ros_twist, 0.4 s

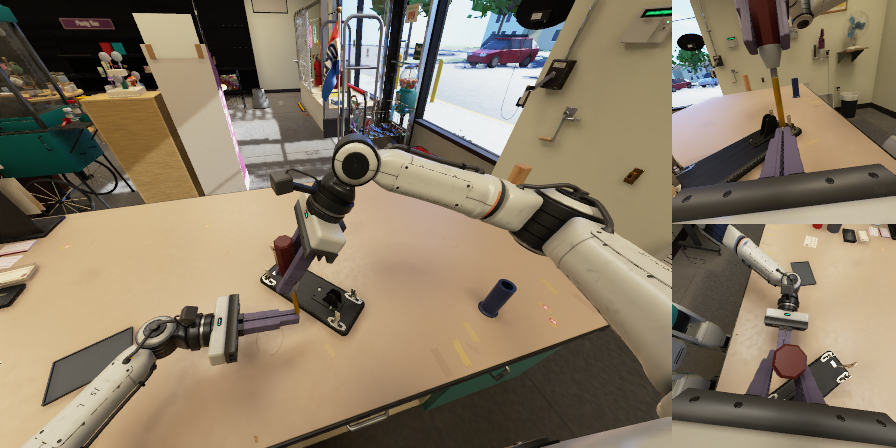R 432 10 220, -1 50 -86, 100 2 0, 30. L 432 9 75, 2 -98 -20, -100 -3 0, 2. Base. Head -14 40. Camera 153 -21 573, 75 -19 -64, -25 -97 0

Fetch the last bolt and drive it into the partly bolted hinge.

right_twist: {linear: {x: 0.000, y: 0.000, z: 0.000}, angular: {x: 0.00, y: 0.00, z: 0.00}}
right_gripper: {position: 0.000}
left_twist: {linear: {x: 0.000, y: 0.001, z: 0.014}, angular: {x: -0.09, y: 0.00, z: 0.00}}
left_gripper: {position: 0.005}
cmd_vel: {linear: {x: 0.000, y: 0.000}, angular: {z: 0.000}}
head: {pan: 0.00, tilt: 0.00}
